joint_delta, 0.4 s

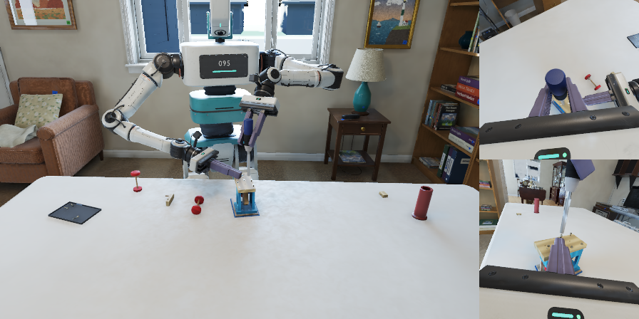R joints 25 47 -65 108 -48 -7 -88, 489 -28 118, 64 75 -20, 76 -65 0, 0. L joints 82 34 -82 112 -122 60 -140, 534 -9 258, 52 -47 -71, -68 -73 -1, 30. Torso joints 382. Base. Camera 1511 -280 642, -89 22 -40, 24 97 0

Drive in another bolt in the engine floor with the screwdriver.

R503501495499502498499502 L486515495492495478482470 B500500500
